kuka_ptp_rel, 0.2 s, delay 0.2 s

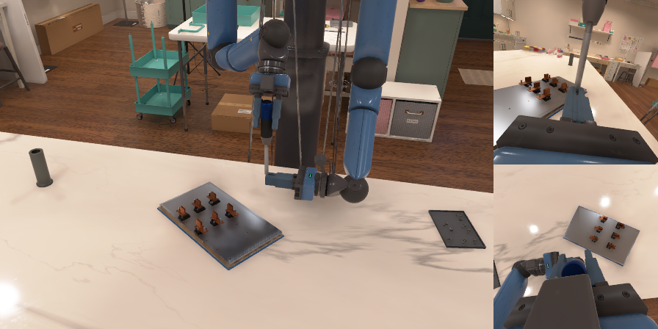R joints -44 -9 129 -20 -97 37, 390 -23 262, 50 2 -87, 0 -100 -2, 35. L joints -1 8 40 90 -89 48, 379 -10 93, 1 -100 -1, -100 -1 0, 3. Torso joints 785. Camera 1369 166 747, -83 -20 -52, -24 97 0

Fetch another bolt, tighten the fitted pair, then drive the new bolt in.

R: GRIP(0.4)
L: PTP_REL {A1 0.05, A2 0.23, A3 -0.44, A4 -0.10, A5 -0.17, A6 -0.23}
L: GRIP(5.8)
